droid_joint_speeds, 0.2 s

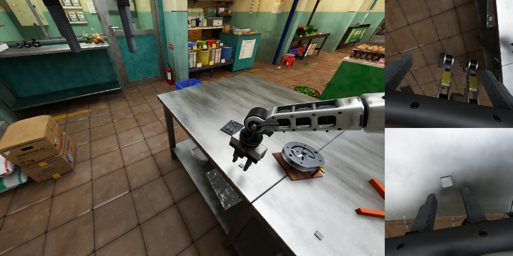R joints 96 38 -120 98 -88 63 109, 448 -186 33, 0 1 -100, -78 -62 0, 40. L joints 125 31 -91 71 -65 115 -134, 459 188 429, 0 0 -100, -1 -100 0, 110. Torso joints 360. Base. Head 0 40. Camera 125 0 483, 77 0 -64, 0 -100 0

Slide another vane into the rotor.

[0.00, -0.01, 0.00, -0.01, 0.00, 0.00, -0.02, 0.64, 0.00, 0.00, 0.00, 0.00, 0.00, 0.00, 0.00, 0.00, 0.000, 0.000, 0.000, 0.00, 0.00, 0.00]
